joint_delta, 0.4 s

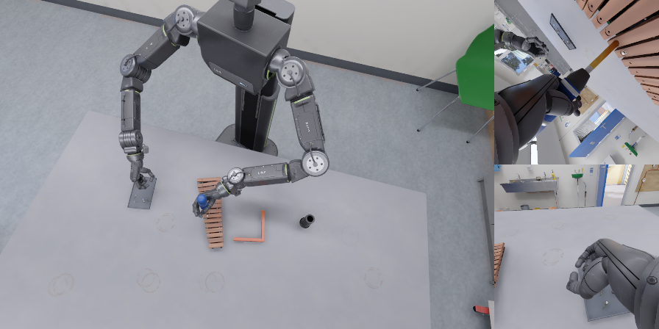R joints 43 39 -64 81 65 -28 47, 582 -104 96, -5 66 -75, 100 0 -6, 4, tips 15 27 90, 15 51 91, 5 36 62, -8 34 55, -18 33 50. L joints 45 49 -84 102 -38 -33 8, 582 160 144, 96 24 -17, -20 95 23, 0, tips 14 -47 101, 17 -59 104, 4 -34 103, -10 -49 102, -23 -48 91. Torso joints 779. Base. Camera 698 382 1137, -36 -17 -92, -53 85 5

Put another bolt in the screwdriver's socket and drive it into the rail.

R500500500500500500500501t500500500i500500500m500500500r500500500l500500500 L502505500507501500497500t500487493i500503500m501507496l500500500 B500500500
